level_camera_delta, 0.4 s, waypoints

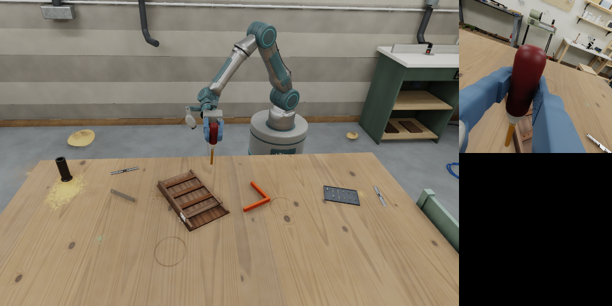R -60 634 1031, 7 26 -96, -100 -4 -9, 32. Base. Camera 1654, 2 56 82, 100 -3 0

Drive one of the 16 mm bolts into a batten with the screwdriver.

R425524529488524495490
